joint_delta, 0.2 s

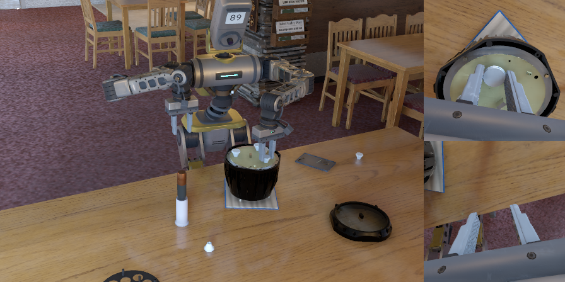R joints 92 64 -70 117 101 -108 50, 370 -270 243, 0 0 -100, 9 -100 0, 46. L joints 96 3 -91 55 95 -92 66, 536 -1 181, 0 0 -100, 23 -97 0, 31. Torso joints 353. Base. Camera 1954 -676 991, -85 28 -44, 30 95 2

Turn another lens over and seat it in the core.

L499500500500500501500515 B500500500
